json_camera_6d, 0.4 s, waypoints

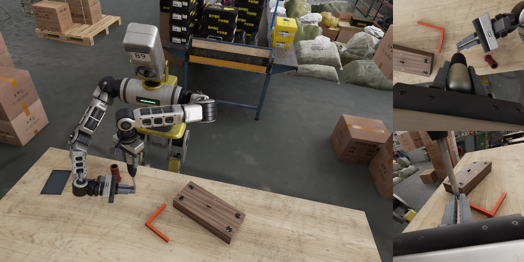R -275 254 1105, 95 12 29, 15 65 -75, 7. L -253 119 991, -7 76 65, -83 -41 38, 36. Base. Camera 1077, 7 -76 -65
{"right": {"position": [-0.275, 0.254, 1.105], "rotation": [0.279, -0.751, -0.598, 0.148, 0.649, -0.746], "gripper": 0.007}, "left": {"position": [-0.253, 0.119, 0.991], "rotation": [-0.554, 0.511, -0.658, -0.829, -0.407, 0.383], "gripper": 0.036}, "base": [0.000, 0.000, 0.000]}

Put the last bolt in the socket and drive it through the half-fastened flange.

{"right": {"position": [-0.287, 0.255, 1.105], "rotation": [0.279, -0.751, -0.598, 0.147, 0.649, -0.746], "gripper": 0.009}, "left": {"position": [-0.250, 0.110, 0.984], "rotation": [-0.554, 0.510, -0.658, -0.829, -0.407, 0.383], "gripper": 0.026}, "base": [0.000, 0.000, 0.000]}
